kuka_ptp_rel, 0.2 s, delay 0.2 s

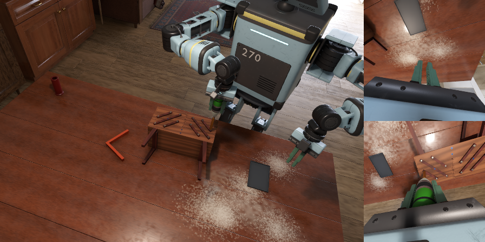R joints 94 18 -83 101 -93 97 63, 399 -27 293, 0 -1 -100, 35 -94 1, 37. L joints 104 74 -104 127 -109 67 -133, 406 329 252, 34 -5 -94, 17 98 1, 12. Torso joints 512. Base. Camera 1142 270 1019, -59 -36 -73, -60 79 9

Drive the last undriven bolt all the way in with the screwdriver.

R: GRIP(0.0)
